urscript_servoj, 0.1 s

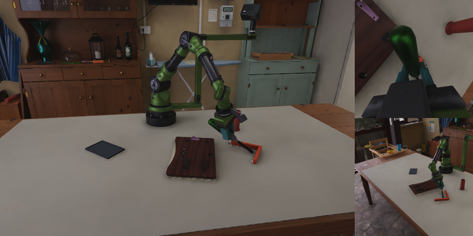R joints -38 38 -17 93 15 75 122, 361 263 68, -26 29 -92, -59 71 39, 32. Camera 1257 -93 507, -92 14 -36, 15 99 0
servoj([-0.6626, 0.6655, -0.2979, 1.6225, 0.2704, 1.3150, 2.1309])
rq_move(167)

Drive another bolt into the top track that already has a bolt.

servoj([-0.6625, 0.6700, -0.2982, 1.6150, 0.2640, 1.3274, 2.1356])
rq_move(194)
